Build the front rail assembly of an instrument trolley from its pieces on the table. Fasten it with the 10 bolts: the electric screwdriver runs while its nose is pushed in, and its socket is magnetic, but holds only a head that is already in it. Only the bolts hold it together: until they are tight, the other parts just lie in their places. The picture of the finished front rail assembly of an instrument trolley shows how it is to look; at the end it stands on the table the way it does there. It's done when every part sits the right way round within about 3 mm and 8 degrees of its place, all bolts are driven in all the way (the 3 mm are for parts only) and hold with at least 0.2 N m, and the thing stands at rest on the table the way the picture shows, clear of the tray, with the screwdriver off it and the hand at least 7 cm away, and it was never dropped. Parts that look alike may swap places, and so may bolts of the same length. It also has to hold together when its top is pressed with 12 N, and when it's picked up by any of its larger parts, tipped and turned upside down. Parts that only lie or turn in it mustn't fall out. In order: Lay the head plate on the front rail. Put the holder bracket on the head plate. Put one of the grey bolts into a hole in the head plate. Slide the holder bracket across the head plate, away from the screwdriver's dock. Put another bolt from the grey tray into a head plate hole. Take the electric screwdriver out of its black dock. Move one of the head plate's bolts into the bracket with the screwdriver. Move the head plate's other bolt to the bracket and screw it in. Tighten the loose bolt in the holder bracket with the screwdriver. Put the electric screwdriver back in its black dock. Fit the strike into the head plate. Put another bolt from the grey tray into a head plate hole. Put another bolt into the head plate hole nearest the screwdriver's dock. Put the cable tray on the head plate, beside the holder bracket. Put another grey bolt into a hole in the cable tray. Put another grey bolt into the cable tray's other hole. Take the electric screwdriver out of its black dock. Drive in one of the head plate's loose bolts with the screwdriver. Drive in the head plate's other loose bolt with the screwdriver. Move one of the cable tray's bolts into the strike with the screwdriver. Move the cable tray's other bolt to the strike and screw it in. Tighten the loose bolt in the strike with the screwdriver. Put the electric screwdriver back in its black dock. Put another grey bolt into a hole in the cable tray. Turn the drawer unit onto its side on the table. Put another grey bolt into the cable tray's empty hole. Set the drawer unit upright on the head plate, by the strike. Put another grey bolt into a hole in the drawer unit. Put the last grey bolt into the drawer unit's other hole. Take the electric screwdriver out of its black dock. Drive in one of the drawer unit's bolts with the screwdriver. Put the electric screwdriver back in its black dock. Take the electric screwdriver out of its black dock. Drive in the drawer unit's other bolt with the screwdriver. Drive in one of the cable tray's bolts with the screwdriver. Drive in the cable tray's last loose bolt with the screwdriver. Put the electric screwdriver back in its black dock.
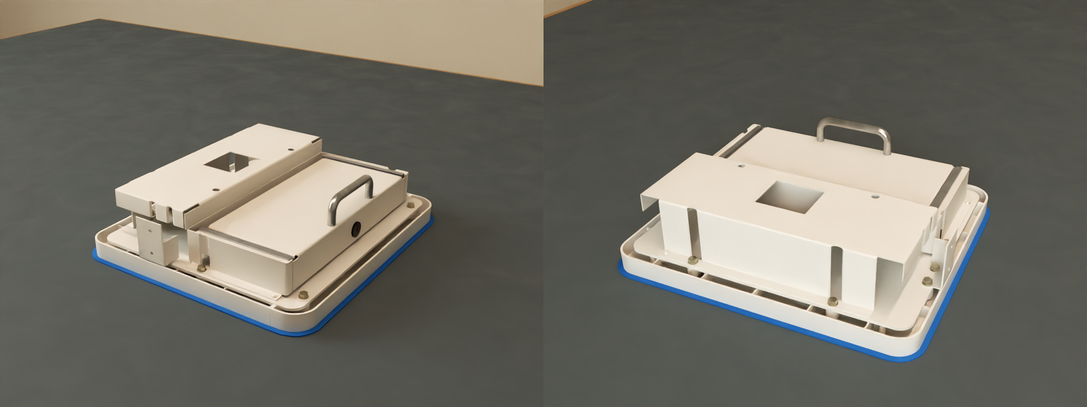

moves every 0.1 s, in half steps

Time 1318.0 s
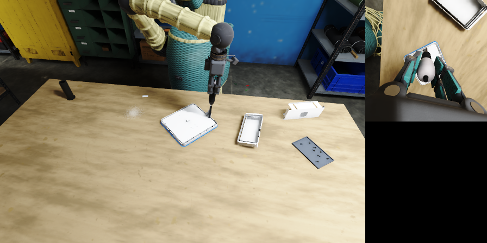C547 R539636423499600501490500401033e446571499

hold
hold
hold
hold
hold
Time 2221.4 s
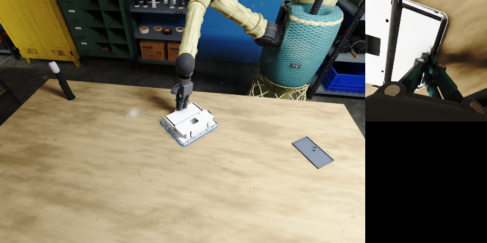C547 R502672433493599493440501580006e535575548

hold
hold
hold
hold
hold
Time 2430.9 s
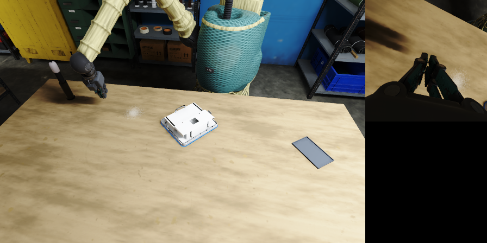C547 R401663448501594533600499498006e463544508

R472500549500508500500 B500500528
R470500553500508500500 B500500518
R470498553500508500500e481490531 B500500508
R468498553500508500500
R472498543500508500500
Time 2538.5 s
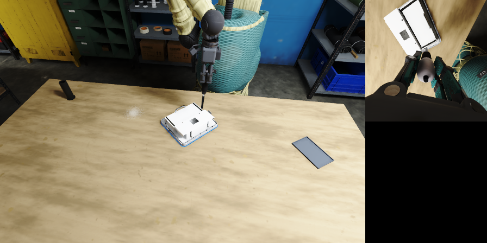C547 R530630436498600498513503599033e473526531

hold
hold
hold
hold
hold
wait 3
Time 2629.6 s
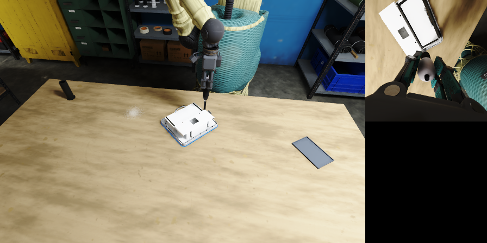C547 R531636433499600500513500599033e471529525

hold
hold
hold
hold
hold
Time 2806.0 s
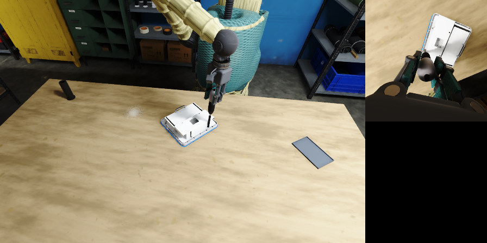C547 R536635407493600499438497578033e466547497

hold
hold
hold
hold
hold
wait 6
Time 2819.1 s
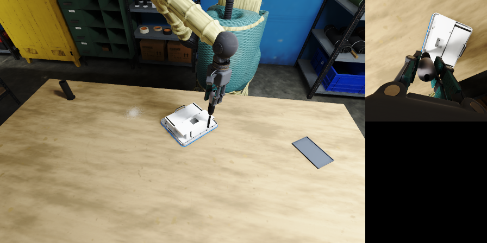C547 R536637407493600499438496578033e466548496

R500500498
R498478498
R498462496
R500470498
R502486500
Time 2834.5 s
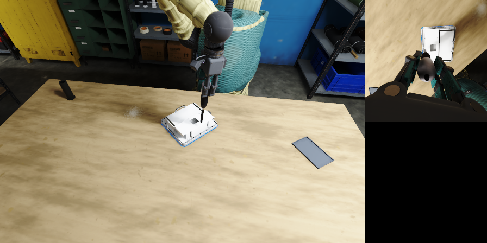C547 R525618397493600503473495596033e470544499

R465498470500536500500
R465494470498538502500e510502490
R465506470498536502500
R467522472498532500500
R473538477500528500500
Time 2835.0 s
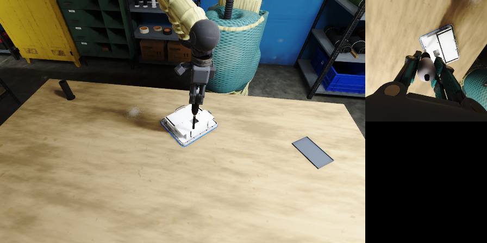C547 R516621389494600505506496600033e472545496

R481548487500520500500
R488546493500510502500e493510488
R496536500
R502520500500502500500
hold
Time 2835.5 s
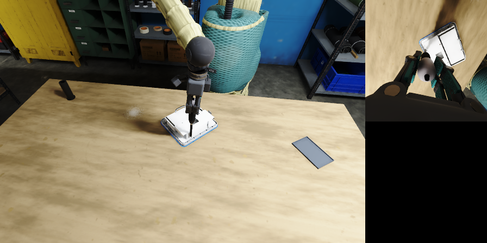C547 R514631388494600506514495599033e472547493

R502498500
hold
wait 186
R502498502
R508502506
R513508513
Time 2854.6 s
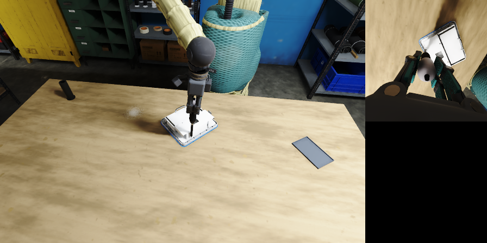C547 R515632389494600505514495599033e472547493

R519512515
R517512515
R510514510
R502514504
R502510502
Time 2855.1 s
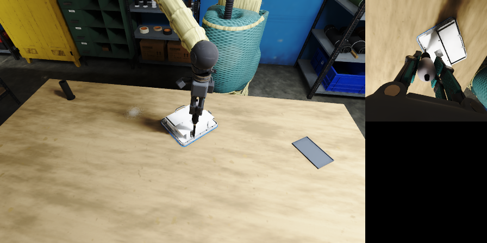C547 R517636391494600505514495599033e473546494

Re494506498
hold
R500500500
hold
hold
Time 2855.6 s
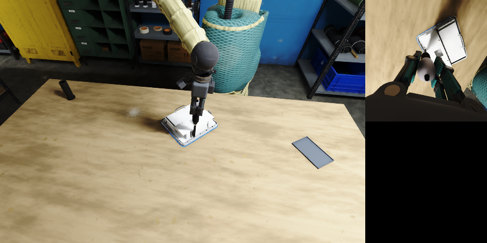C547 R518636391494600506514495599033e472547493

hold
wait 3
R500498500
R500494500
R500490500
R500486500
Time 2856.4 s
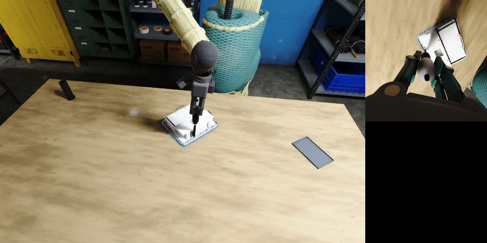C547 R518635391494600506514495599033e472547494

R500486500
R496492498
R492498496
R490500496
R490498498
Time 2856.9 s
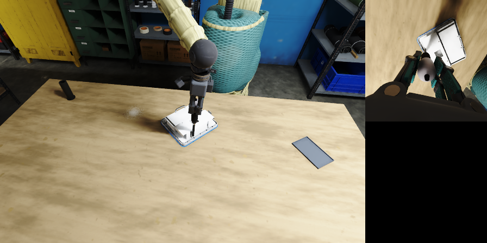C547 R516634391494600506514495599033e472547494

R492496498
R494498498
hold
R500498500
hold
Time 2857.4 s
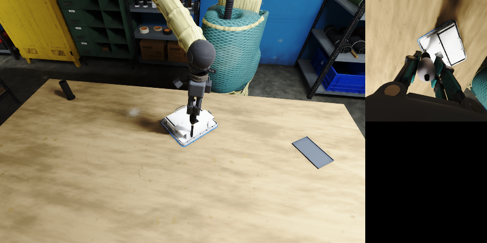C547 R515634390494600505514496599033e472547494

hold
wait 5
R500498500
R500498498
R500500498
hold
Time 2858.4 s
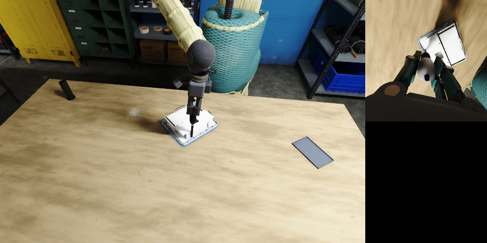C547 R515634390494600506514495599033e472547494

R502500500
R504500500
R504500502
hold
R502498502
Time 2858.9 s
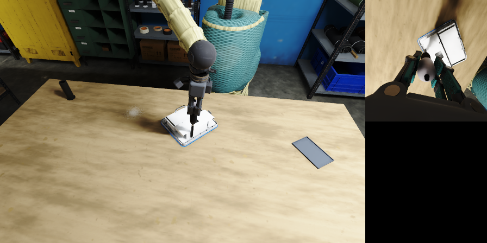C547 R515635390494600505514496599033e472547494

hold
hold
R502500502
hold
R500498500
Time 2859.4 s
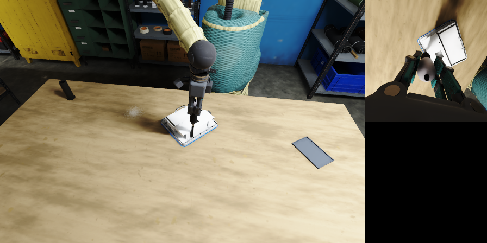C547 R516635390494600505514496599033e472547494

hold
R500498498
R500498498
hold
R500496498
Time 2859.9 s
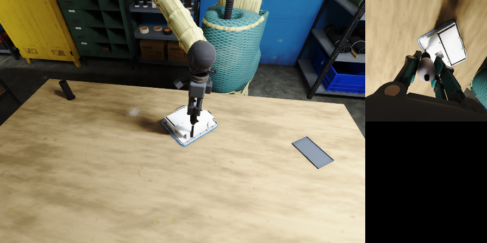C547 R515635390494600506514495599033e472547493

hold
R498498500
hold
R500496500
hold
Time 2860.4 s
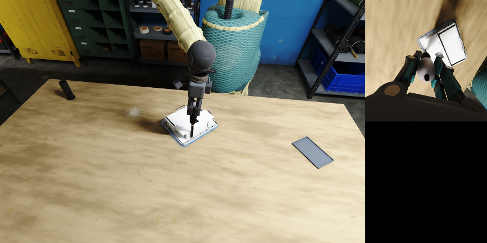C547 R515635389494600506514495599033e472547493

R502496500
hold
hold
hold
hold
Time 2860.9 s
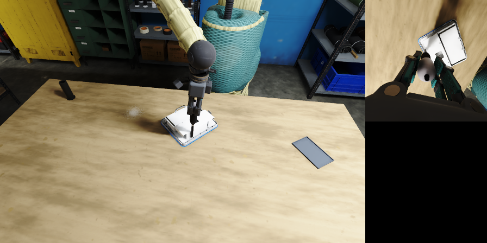C547 R515634389494600505514495599033e472547493

hold
hold
hold
hold
hold
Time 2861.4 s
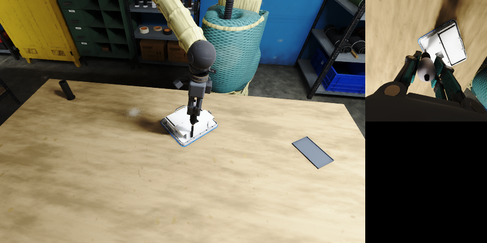C547 R515634389494600505514495599033e472547493

hold
hold
R502494500
R502490500
R500488500
R500490500e494502502
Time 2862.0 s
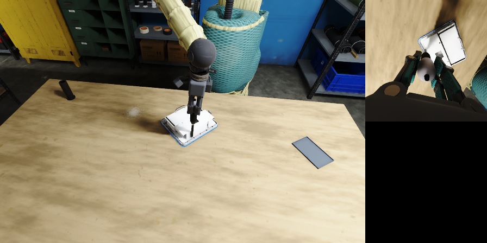C547 R515633389494600505514495599033e473547494

R500488498
R498484498
R494486496
R488492493498498500500
R490498494
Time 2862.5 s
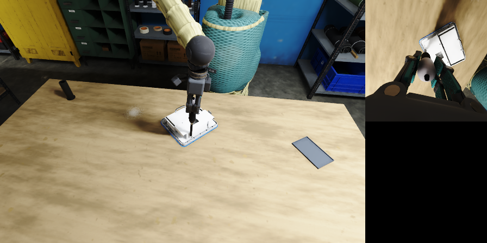C547 R514631388494600505513496599033e472547494

R496500498
hold
hold
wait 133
R502498500
R512500501502500506500
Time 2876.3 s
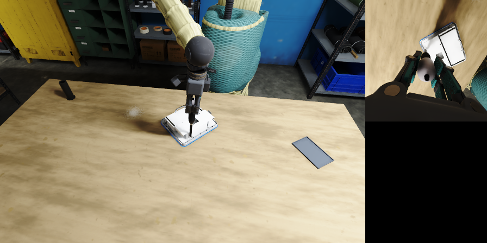C547 R514631388494600505513496599033e472547494

R522502499503500512500
R532504496503500514500
R532506496503500516500e551496480
R530508497503500516500
R532508496503500516500
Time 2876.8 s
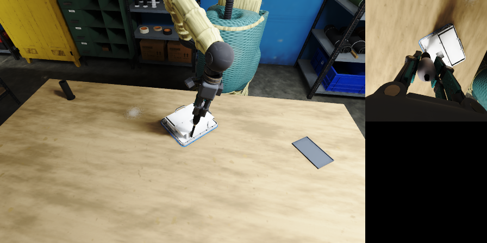C547 R522633387480598508514495599033e484546489

R532506496503500516500
R530506495503500516500
R528506495503500516500e553506478
R530508497503500516500
R530508497503500514500
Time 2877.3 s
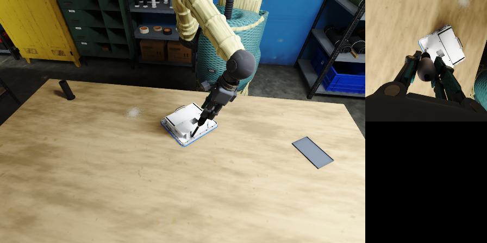C547 R530636386465593511515494599033e499546484

R524504499503500512500
R514502499
R504500500
hold
hold
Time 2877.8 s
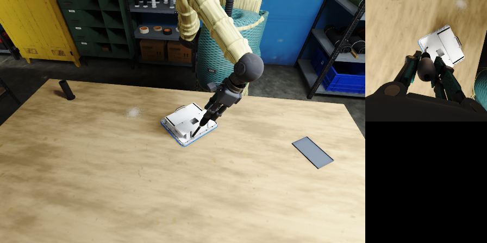C547 R532636386462592512515493599033e505547482

hold
hold
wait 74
R498500502
R498502502
R498502502
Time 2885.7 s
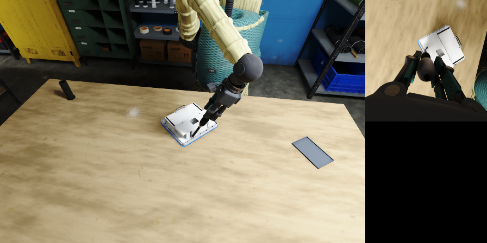C547 R532637386462592512515493599033e505547482

R498502502
hold
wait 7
R500500500
hold
R500502500
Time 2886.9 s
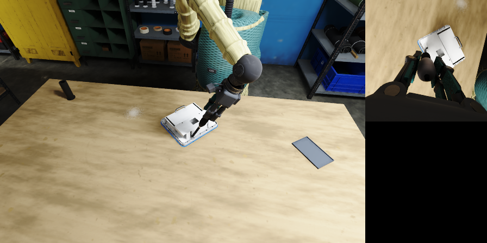C547 R531637386462592512515493599033e505547482

hold
R500500500
hold
R500500500502496500500
R502500500506482498500e484506495
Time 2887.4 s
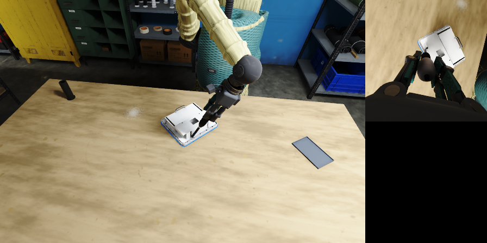C547 R531638386462591513514492599033e505547482

R502500502510472498500
R500498502510468496500
R502498502510466496500
R502498502512466497500e476508495
R502500502512466497500
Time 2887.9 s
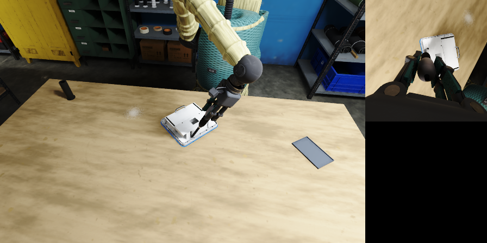C547 R532638386460591510484482597033e500549481

R500498502510468496500
R502496502510468496500
R502498500512468497500
R502500500512468497500e478510495
R502498500510466496500
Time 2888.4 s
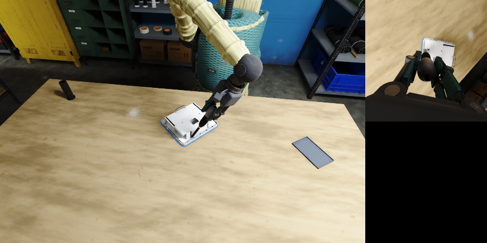C547 R532638386460591509455472585033e495551480

R500498502508472496500
R500498502504486498500
R502500500
hold
hold
